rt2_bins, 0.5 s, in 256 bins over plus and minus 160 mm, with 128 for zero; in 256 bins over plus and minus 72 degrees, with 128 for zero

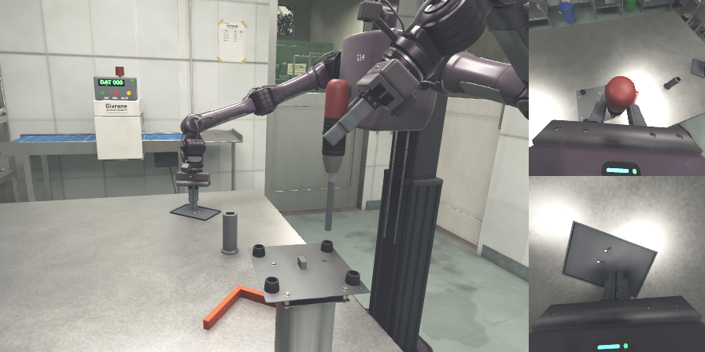R 595 -230 16, 4 12 -99, 96 -29 0, 2. L 449 513 376, 63 -25 -74, -37 -93 0, 33. Base. Camera 687 989 447, -27 -93 -25, -96 27 3

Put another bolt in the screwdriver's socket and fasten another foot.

0 122 142 155 128 120 146 254 125 59 124 128 128 110 254 128 128 128
